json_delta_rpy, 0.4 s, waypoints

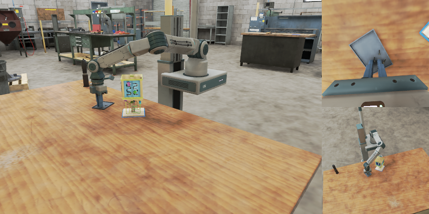R -202 -559 775, 0 0 -100, 100 -5 0, 12. Base. Camera 907 -1250 1231, -64 69 -35, 74 68 0

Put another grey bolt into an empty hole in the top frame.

{"arm": {"position": {"x": -0.1, "y": -0.3, "z": 0.2}, "grip": 0.05}}
